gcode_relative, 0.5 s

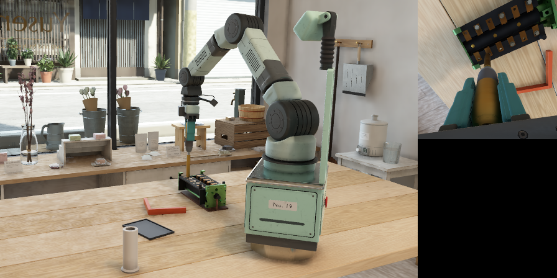R 412 -383 235, 0 1 -100, -46 89 0, 30. Camera -153 1513 623, 25 -95 -20, -97 -26 3

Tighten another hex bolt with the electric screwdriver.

G91 G1 X-2.1 Y2.5 Z0.9 A0.0 B0.0 C0.0 S19.9
